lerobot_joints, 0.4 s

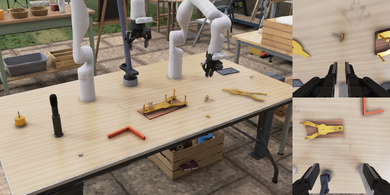R joints 2 7 -37 88 5 86 141, 351 -134 375, 0 0 -100, 0 -100 0, 85. L joints 21 32 19 90 -8 74 12, 470 268 181, -24 5 -97, -21 -98 0, 16. Camera 1775 -953 876, -77 47 -44, 52 85 -1
{"right_j1.pos": 1.8, "right_j2.pos": 7.4, "right_j3.pos": -36.9, "right_j4.pos": 87.9, "right_j5.pos": 4.6, "right_j6.pos": 86.2, "right_j7.pos": 141.2, "right_grip.pos": 100, "left_j1.pos": 21.5, "left_j2.pos": 32.5, "left_j3.pos": 19.4, "left_j4.pos": 89.8, "left_j5.pos": -8.2, "left_j6.pos": 73.7, "left_j7.pos": 12.2, "left_grip.pos": 19}

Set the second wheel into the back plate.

{"right_j1.pos": 1.8, "right_j2.pos": 7.4, "right_j3.pos": -36.9, "right_j4.pos": 87.9, "right_j5.pos": 4.6, "right_j6.pos": 86.2, "right_j7.pos": 141.2, "right_grip.pos": 100, "left_j1.pos": 18.1, "left_j2.pos": 36.8, "left_j3.pos": 25.0, "left_j4.pos": 90.5, "left_j5.pos": -18.7, "left_j6.pos": 73.0, "left_j7.pos": -2.9, "left_grip.pos": 19}
